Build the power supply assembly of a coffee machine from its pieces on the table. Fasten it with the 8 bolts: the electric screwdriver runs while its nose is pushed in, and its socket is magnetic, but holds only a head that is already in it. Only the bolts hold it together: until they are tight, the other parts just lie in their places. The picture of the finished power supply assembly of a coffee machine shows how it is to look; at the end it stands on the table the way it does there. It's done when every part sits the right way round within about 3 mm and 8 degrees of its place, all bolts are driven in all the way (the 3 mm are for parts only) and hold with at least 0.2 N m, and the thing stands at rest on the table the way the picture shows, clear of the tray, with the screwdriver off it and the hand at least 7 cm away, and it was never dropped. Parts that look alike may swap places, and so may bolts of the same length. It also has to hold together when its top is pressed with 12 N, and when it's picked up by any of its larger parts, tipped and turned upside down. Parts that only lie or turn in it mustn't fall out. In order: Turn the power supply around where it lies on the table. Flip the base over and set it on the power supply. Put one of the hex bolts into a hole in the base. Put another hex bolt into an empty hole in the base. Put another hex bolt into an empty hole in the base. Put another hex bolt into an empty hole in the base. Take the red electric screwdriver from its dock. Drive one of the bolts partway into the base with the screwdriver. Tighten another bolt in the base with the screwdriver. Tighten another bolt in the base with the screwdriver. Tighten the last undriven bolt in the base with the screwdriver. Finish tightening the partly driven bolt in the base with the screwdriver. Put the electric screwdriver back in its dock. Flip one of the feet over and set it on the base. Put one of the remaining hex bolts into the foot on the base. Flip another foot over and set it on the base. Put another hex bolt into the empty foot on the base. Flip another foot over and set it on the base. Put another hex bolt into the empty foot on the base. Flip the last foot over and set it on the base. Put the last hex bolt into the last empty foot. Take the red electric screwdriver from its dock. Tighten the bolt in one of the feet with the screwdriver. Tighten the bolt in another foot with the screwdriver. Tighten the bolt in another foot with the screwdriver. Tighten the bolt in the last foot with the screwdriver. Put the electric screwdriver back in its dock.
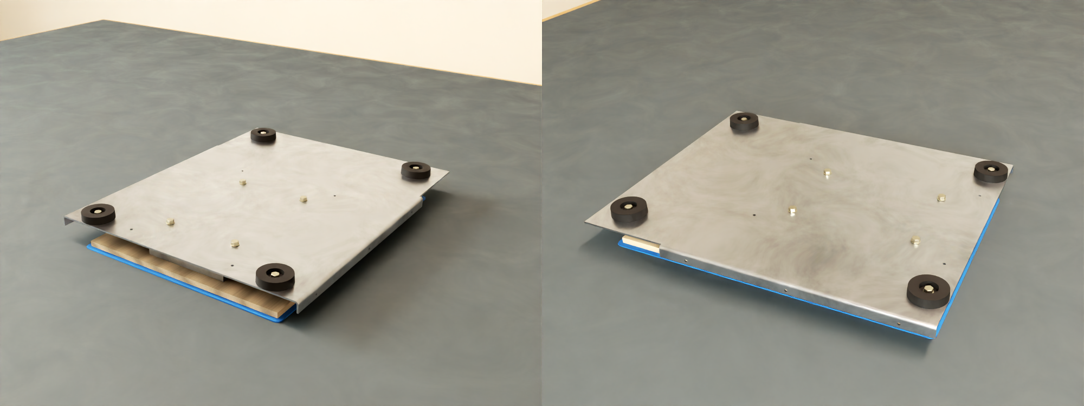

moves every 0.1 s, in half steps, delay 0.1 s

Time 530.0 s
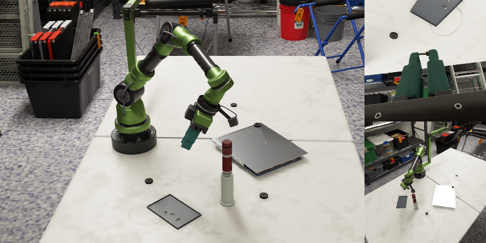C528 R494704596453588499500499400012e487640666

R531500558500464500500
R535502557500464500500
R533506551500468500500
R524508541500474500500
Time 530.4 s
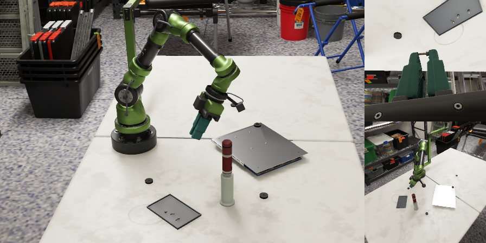C528 R501704609455588487528500404012e481633677

R517520531502474499500
R512538522502472499500
R511554518500468500500
R516562519500466500500
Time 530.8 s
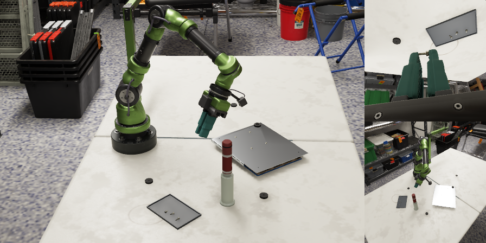C528 R505709617459588478548500412012e478631681

R517562518500464500500
R517564516502464499500
R515566517502464499500
R512568520500464500500
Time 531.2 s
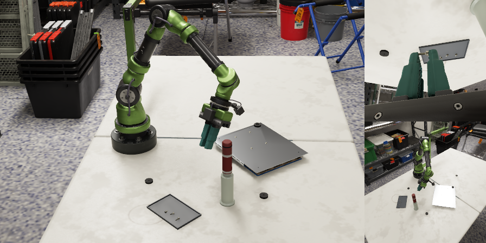C528 R509725621467588467572501431012e480632683

R512568520499464498500
R512568520500464500500
R511562518500466500500
R511554518500468500500
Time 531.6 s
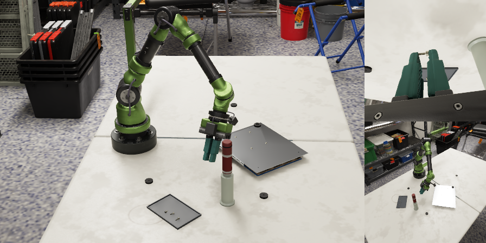C528 R511739625476588459587501450012e483634685

R506544513500478500500
R502538508500488500500
R501528504
R501520502
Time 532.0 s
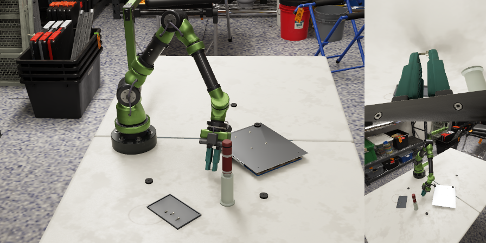C528 R513749627483588456594501466012e488637686

R500514500
R502508499500500500517
R502504501
hold
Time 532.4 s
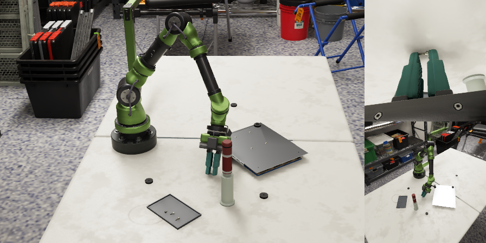C528 R513753628484588456594501466012e491639686

R500500500
hold
hold
hold
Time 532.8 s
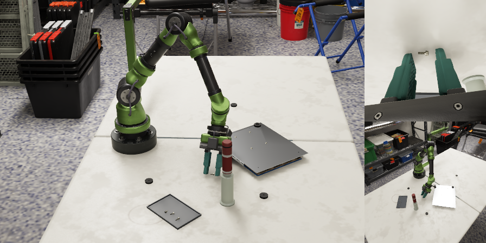C528 R513753628484588456594501466029e491639686

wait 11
R500498500
R500492500
R500486500502504499500
R500490500504512499500
R500498500505520496500
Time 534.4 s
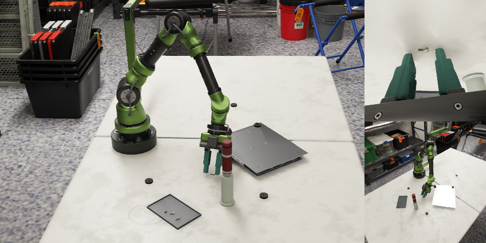C528 R513751628483588456594501465029e490638686

R501502502507528496500
R499502502509532495500
R501500502509534493500
R502500501509534493500
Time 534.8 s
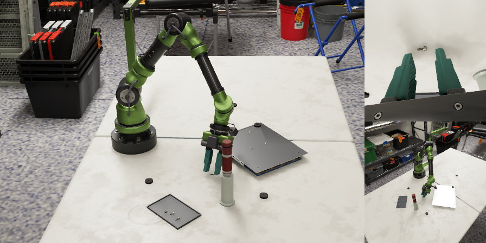C528 R513751628478591465585500447029e490639682

R502500501509534493500
R502500501508534492500
R503502503508534492500
R501502504508534492500e496502478
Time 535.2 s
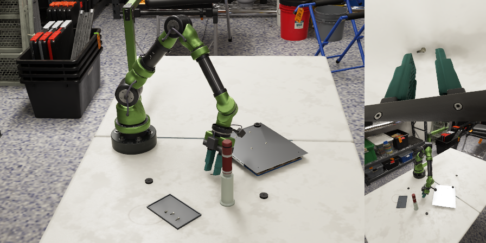C528 R514751628476594477568500427029e490639679

R502502501506534492500
R504500501506534490500
R504502501506534490500
R506500500504534491500
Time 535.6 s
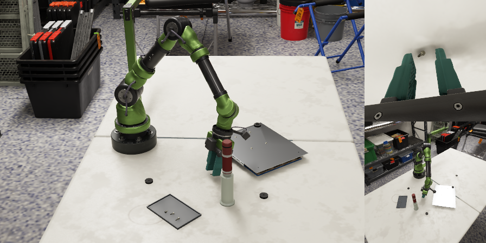C528 R514751629478597490544500410029e490640674

R506500500503534489500
R504500501503536489500
R504500501501536489500
R504500501501534489500
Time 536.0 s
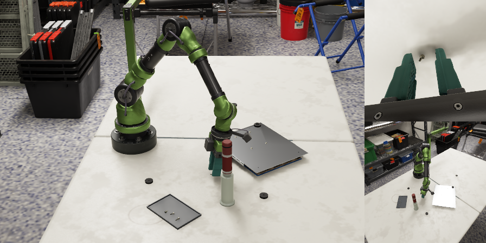C528 R516751629484599497521500402029e489640673

R504500499501534489500
R506500498501534489500
R506500498499534490500
R504500499497532490500
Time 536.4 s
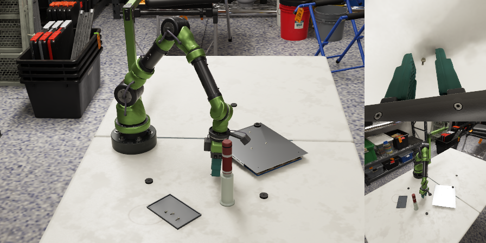C528 R517751629492600501494500400029e488639672

R502500499497530490500
R502500499498526492500
R502500501498518494500
R502500499499510498500
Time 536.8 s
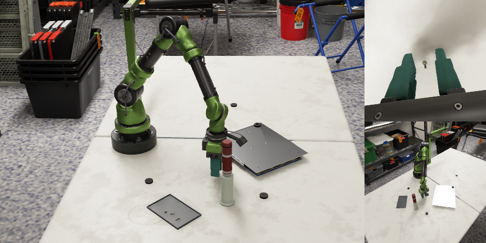C528 R517751629499600500471500404029e487638673

R502500499500504500500
hold
hold
hold
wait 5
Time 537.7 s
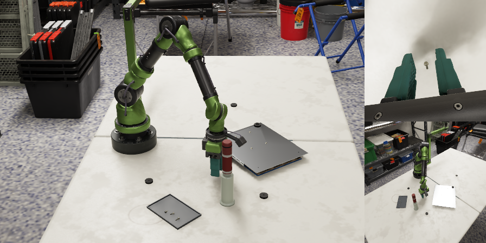C528 R518751629500600500467500406029e487638673

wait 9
R500500500500500500497
R498506501500502500496
R499512502500502500508
R501514502500500500497
R500512500
R500508500
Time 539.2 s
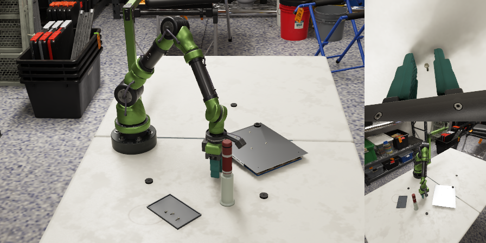C528 R518754629499600500466500406027e488639673

R501504502
R501502502500500500497
hold
R500502500500500500497
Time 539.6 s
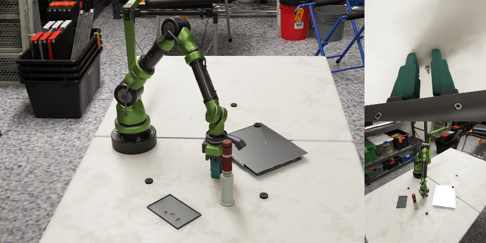C528 R518755629500600500466500406020e488639672

hold
R500502500500500500497
hold
R500502500500500500497
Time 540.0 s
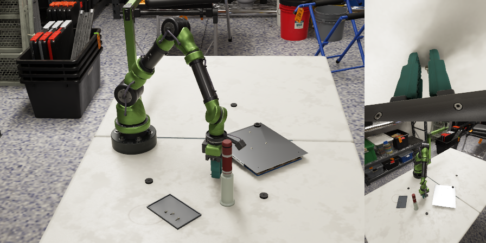C528 R518755629500600500466500406015e488639672

hold
R500502500500500500497
hold
R500502500500500500497
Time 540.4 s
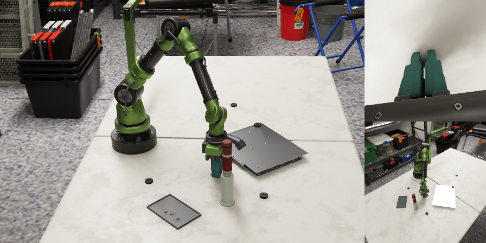C528 R518755629500600500466500406008e488639672

hold
hold
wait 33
R500494500
R498484501
